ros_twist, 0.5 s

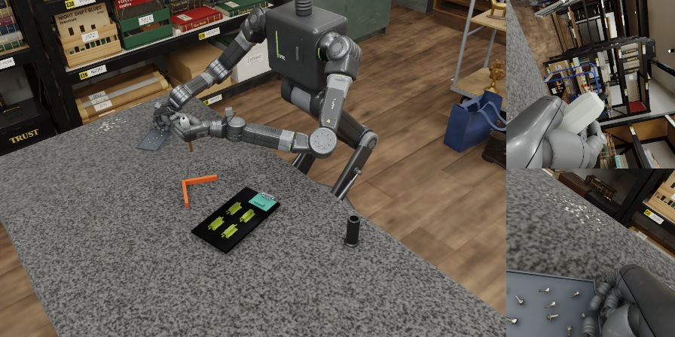R 491 -372 8, 20 4 -98, 17 -99 0, 1, tips 18 35 107, 18 59 108, 6 44 74, -10 40 66, -21 39 60. L 601 -16 294, 35 -86 37, -93 -29 21, 0, tips 35 -64 102, 20 -39 66, 5 -37 67, -9 -34 62, -22 -32 59. Base. Camera 1223 1295 1155, -46 -64 -61, -78 62 -5

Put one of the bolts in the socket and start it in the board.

right_twist: {linear: {x: -0.001, y: 0.003, z: -0.027}, angular: {x: 0.00, y: 0.00, z: 0.00}}
right_gripper: {position: 0.001}
right_thumb: {thumb_x: 0.000, thumb_y: 0.000, thumb_z: 0.000}
right_index: {index_x: 0.000, index_y: 0.000, index_z: 0.000}
right_middle: {middle_x: 0.000, middle_y: 0.000, middle_z: 0.000}
right_ring: {ring_x: 0.000, ring_y: 0.000, ring_z: 0.000}
right_little: {little_x: 0.000, little_y: 0.000, little_z: 0.000}
left_twist: {linear: {x: -0.001, y: 0.001, z: 0.000}, angular: {x: 0.00, y: 0.00, z: 0.00}}
left_gripper: {position: 0.000}
left_thumb: {thumb_x: 0.000, thumb_y: 0.000, thumb_z: 0.000}
left_index: {index_x: 0.000, index_y: 0.000, index_z: 0.000}
left_middle: {middle_x: 0.000, middle_y: 0.000, middle_z: 0.000}
left_ring: {ring_x: 0.000, ring_y: 0.000, ring_z: 0.000}
left_little: {little_x: 0.000, little_y: 0.000, little_z: 0.000}
cmd_vel: {linear: {x: 0.000, y: 0.000}, angular: {z: 0.000}}
